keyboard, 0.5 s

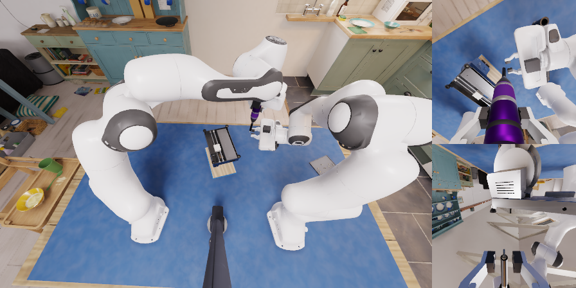R 210 678 526, -98 8 20, -20 0 -98, 22. L 189 497 530, 1 100 1, 89 0 -46, 37. Camera 901, 0 83 55, 100 0 0

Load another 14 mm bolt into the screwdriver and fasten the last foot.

R> d96 f18 s19 k2 q1 l15 x10 L> a91 r31 w9 x37
